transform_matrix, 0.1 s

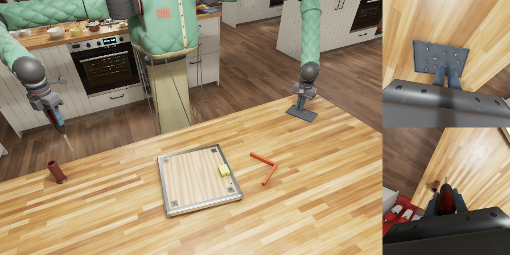R 541 -612 316, 0 -1 -100, 70 72 -1, 32. L 583 558 50, 0 0 -100, -94 -35 0, 9. Base. Camera 1390 -357 821, -74 24 -63, 36 93 -7
right matrix: -0.716 0.698 -0.004 0.541 0.698 0.716 -0.007 -0.612 -0.002 -0.008 -1.000 0.316; gripper: 0.032
left matrix: 0.345 -0.938 -0.001 0.583 -0.938 -0.345 -0.003 0.558 0.002 0.002 -1.000 0.050; gripper: 0.009
base: 0.000 0.000 0.000

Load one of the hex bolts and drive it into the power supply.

right matrix: -0.846 0.534 -0.004 0.547 0.534 0.846 -0.007 -0.558 -0.001 -0.008 -1.000 0.316; gripper: 0.000
left matrix: 0.346 -0.938 -0.001 0.582 -0.938 -0.346 -0.003 0.558 0.002 0.002 -1.000 0.050
